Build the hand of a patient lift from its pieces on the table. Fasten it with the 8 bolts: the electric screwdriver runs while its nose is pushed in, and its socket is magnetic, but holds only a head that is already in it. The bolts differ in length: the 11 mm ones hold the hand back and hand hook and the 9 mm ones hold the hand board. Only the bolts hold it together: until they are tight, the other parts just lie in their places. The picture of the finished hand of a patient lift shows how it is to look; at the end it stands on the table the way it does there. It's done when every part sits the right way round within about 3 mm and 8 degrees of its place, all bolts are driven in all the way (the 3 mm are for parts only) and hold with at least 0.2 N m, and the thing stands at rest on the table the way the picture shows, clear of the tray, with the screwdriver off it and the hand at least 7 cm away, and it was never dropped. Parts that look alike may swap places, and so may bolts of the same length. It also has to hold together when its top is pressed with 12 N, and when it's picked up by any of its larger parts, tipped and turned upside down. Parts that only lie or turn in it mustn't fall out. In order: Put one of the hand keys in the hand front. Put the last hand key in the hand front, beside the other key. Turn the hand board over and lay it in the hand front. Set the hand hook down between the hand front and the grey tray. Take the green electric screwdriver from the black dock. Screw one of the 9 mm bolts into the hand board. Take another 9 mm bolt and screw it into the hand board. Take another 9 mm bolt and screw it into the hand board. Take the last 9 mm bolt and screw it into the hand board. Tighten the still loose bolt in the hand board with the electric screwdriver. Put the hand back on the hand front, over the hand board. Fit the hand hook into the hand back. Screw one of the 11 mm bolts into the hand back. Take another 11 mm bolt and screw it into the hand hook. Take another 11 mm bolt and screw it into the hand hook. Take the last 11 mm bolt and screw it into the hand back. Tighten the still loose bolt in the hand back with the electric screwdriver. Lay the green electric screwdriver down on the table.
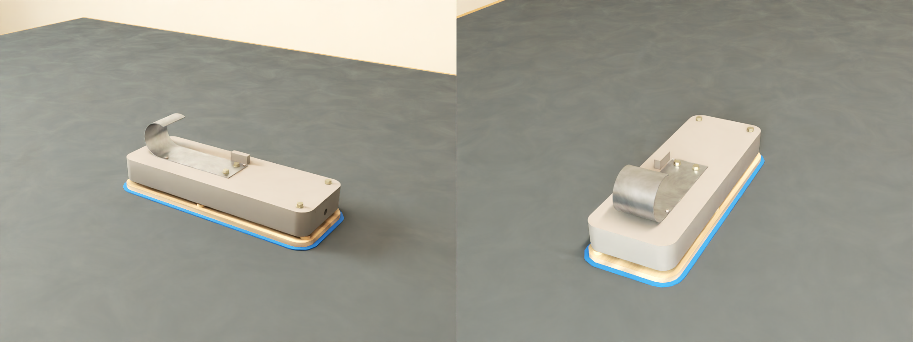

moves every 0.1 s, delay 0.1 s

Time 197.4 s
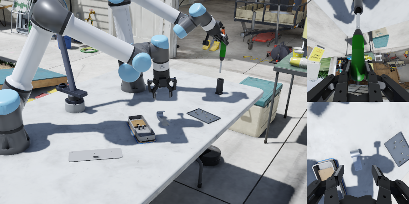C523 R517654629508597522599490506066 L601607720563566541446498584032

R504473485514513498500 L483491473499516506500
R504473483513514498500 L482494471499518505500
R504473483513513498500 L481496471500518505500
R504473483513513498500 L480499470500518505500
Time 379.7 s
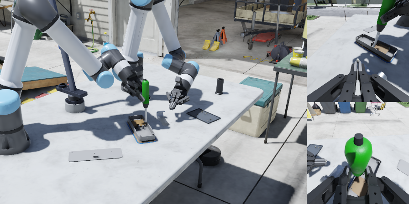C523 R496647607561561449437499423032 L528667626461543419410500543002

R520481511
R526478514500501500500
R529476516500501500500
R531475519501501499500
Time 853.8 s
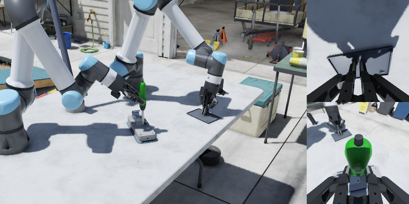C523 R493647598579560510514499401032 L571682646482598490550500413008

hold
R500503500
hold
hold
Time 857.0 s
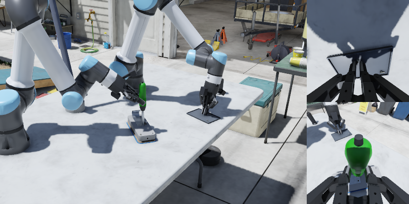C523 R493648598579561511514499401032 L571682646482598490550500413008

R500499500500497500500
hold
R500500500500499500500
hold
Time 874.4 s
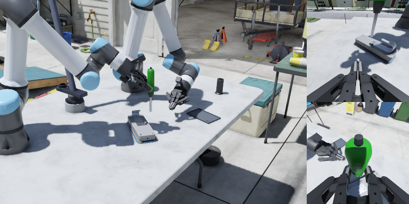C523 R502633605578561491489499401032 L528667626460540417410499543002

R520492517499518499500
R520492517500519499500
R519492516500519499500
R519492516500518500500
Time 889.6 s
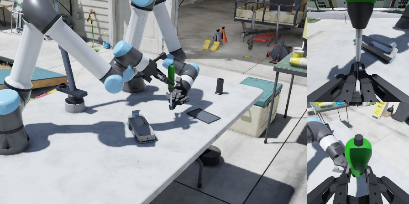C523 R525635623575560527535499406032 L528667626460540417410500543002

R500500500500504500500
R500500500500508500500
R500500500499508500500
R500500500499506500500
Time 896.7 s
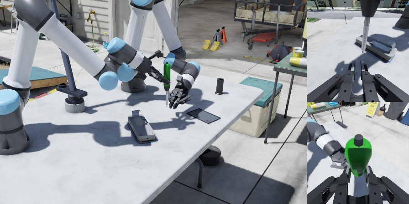C523 R518631618578560517523499403032 L530666628460540417410500543012

R460500472500503501500 L535493504507500497500
R460503472500504501500 L542497501509499496500
R462507473499504501500 L545503498511498495500
R467512476499503501500 L545510497511498495518
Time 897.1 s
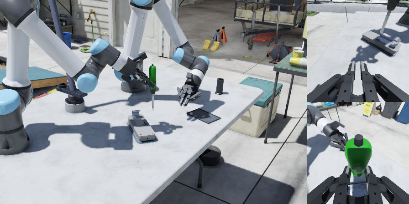C523 R501631606579560514518499402032 L545663631462549421410499543012

R474516480500503501500 L544516496511497495500
R482519486 L540519497510496495500
R489518492500502501500 L535520497509496495500
R495515496 L528519497507496495500
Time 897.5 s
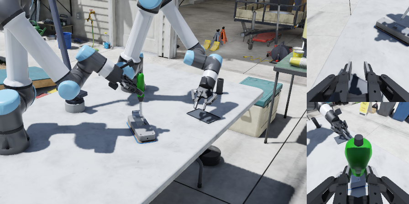C523 R490638598579561511514499401032 L563669629469564429408498539030

R498509499 L518514498505497496500
R500505500 L510508499503498498500
L504503499
R500500500
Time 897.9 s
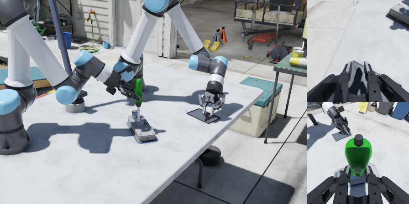C523 R488643597579561510513499401032 L572675629474570434407499536030

hold
L500500500
hold
hold
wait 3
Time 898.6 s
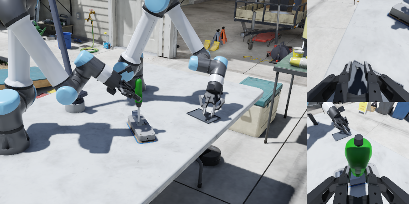C523 R488643597579561510513499401032 L573676628475571434406500535030

hold
hold
hold
hold
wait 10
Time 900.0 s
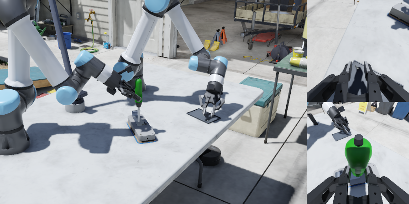C523 R488643597579561510513499401032 L573676628475571434406500535030

hold
hold
hold
hold
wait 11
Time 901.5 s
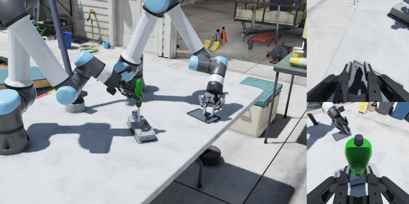C523 R488643597579561510513499401032 L573676628475571434406500535030

hold
hold
hold
hold
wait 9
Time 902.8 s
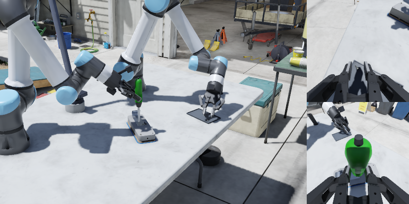C523 R488643597579561510513499401032 L573676628475571434406500535030

hold
hold
hold
hold
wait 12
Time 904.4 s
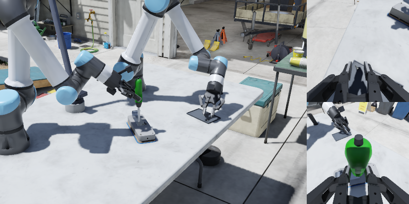C523 R488643597579561510513499401032 L573676628475571434406500535030

hold
hold
hold
hold
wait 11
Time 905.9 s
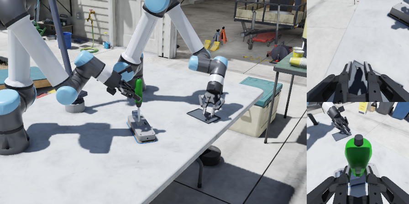C523 R488643597579561510513499401032 L573676628475571434406500535030

hold
hold
hold
hold
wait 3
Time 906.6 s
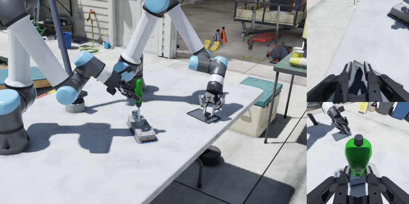C523 R488643597579561510513499401032 L573676628475571434406500535030

hold
hold
hold
hold
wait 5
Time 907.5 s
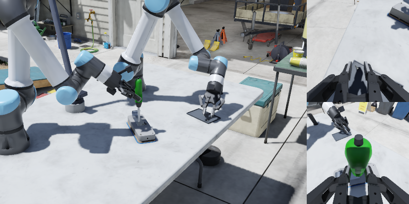C523 R488643597579561510513499401032 L573676628475571434406500535030

hold
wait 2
R500500500
R500502500
R500503500
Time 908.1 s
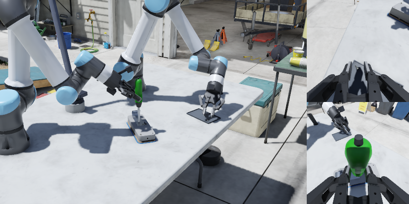C523 R488643597579561510513499401032 L573676628475571434406500535030

R500502500
R500501500
R500502500
R500502500
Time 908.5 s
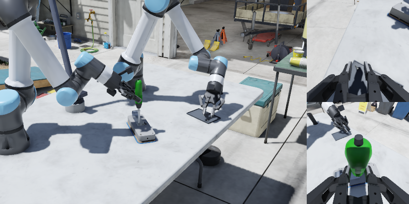C523 R488644597579561510513499401032 L573676628475571434406500535030

R500502500
R500502500
R500502500
R500502500
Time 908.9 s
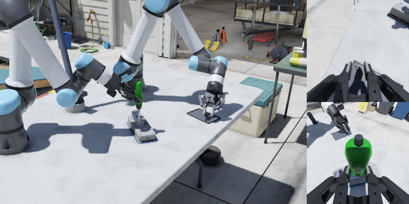C523 R488645597579561510513499401032 L573676628475571434406500535030

R499502500
R499502500
R500502500
hold
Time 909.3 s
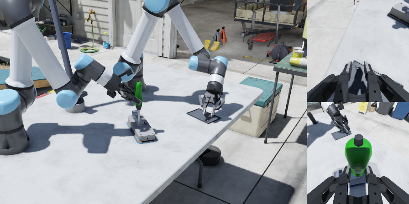C523 R488646597579561510513499401032 L573676628475571434406500535030

R500502499
hold
R500501500
R501501501499500500500
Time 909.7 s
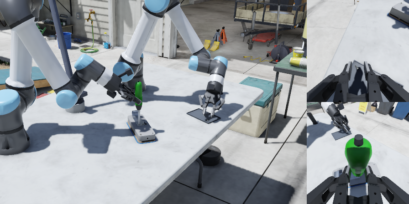C523 R488646597579561510513499401032 L573676628475571434406500535030

hold
R500501501
hold
R499501500
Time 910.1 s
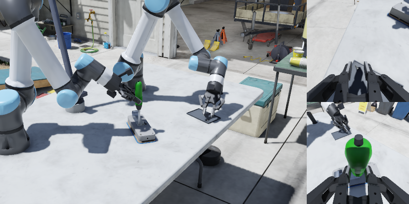C523 R488646597579561509513498401032 L573676628475571434406500535030

hold
R499501499
R499502499
R499502498
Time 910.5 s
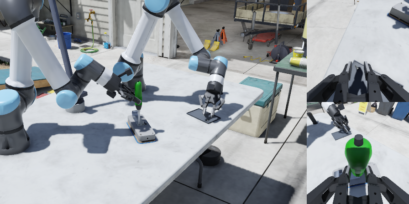C523 R488646597579560510513499401032 L573676628475571434406500535030

R500501498
R502501498
R502501499
R502501501
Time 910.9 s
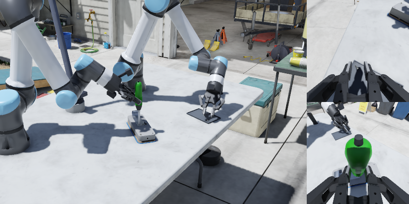C523 R488646596579561511514500401032 L573676628475571434406500535030

R502501502
hold
R501500501
hold
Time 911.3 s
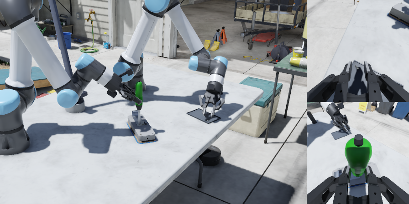C523 R489646597578561510513499401032 L573676628475571434406500535030

hold
hold
hold
hold
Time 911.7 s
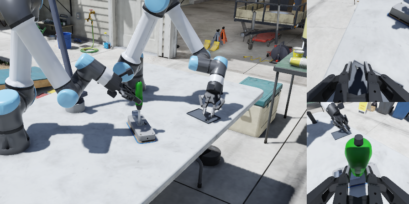C523 R489646597578561509513498401032 L573676628475571434406500535030

hold
hold
hold
hold
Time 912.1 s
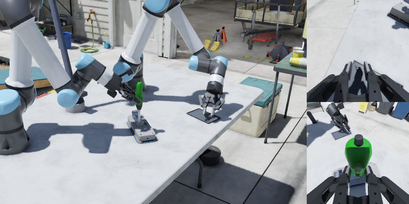C523 R489646597578561509513498401032 L573676628475571434406500535030

hold
hold
hold
hold
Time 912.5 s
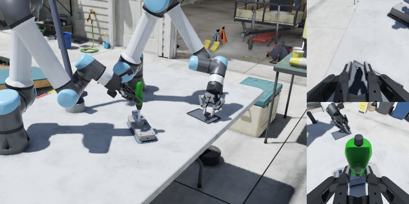C523 R489646597578561509513498401032 L573676628475571434406500535030

L500500500500500500481
L500501500
L501502500
R500501500 L501504500
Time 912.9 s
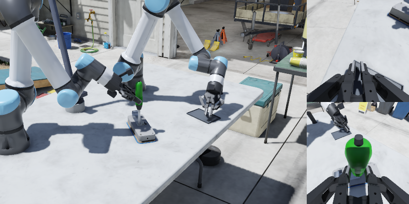C523 R489646597578561509513498401032 L573676628475571434406500535011

R499501500 L501506500500501500500
R499501500 L500508501
R499501499 L500507501
L500506500
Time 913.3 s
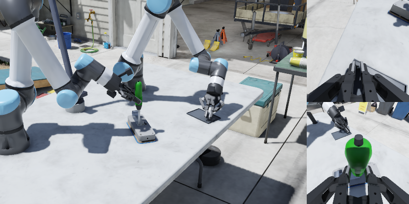C523 R488646597579561510513498401032 L573679629474571434407499536011

L500505499
R500502500 L500505500
R500503500 L500503500
R500503500 L500502500
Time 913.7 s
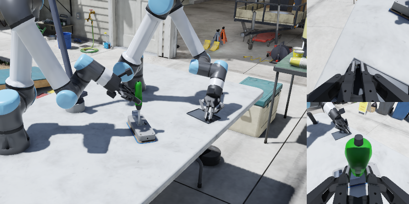C523 R488646597579560510513499401032 L573681629474571434407500536011

R500503500 L500502500
R500503500
R500503500
hold
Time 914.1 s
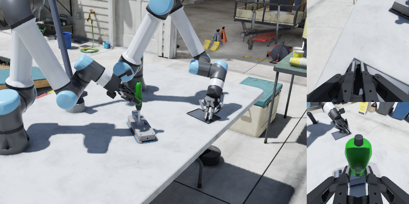C523 R488647597579560510513499401032 L573681629474570434407500536011

R500503500
L500502500501500500489
hold
hold
